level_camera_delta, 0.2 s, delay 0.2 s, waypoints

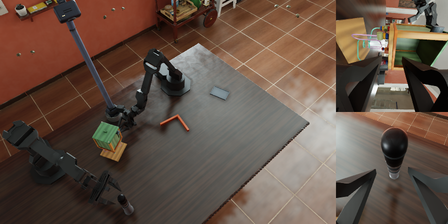R -271 1130 329, 60 77 -21, -33 0 -94, 58. L -322 1217 732, -58 -1 -82, 1 -100 1, 36. Camera 1317, -3 82 57, 100 3 0

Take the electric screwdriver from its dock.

R505503495499502499499 L500500500500501500500
